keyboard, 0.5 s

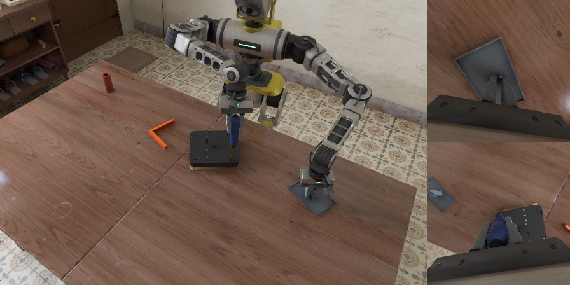R 85 777 859, 1 97 -25, -100 0 -5, 30. L 369 973 717, 0 100 0, -100 0 5, 11. Base. Camera 1748, 1 70 71, 100 -1 0

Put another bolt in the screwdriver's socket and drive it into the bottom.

R> x30 L> r16 e14 x1
